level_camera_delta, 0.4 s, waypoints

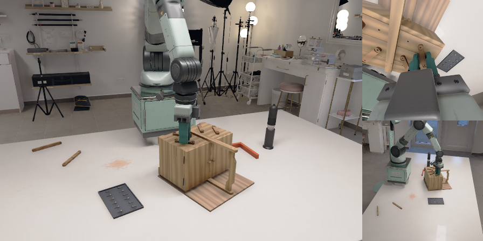R 18 370 817, 0 100 -1, -24 0 -97, 21. Camera 549, 1 35 94, 100 -2 0

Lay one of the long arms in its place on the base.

R490470500500500500500
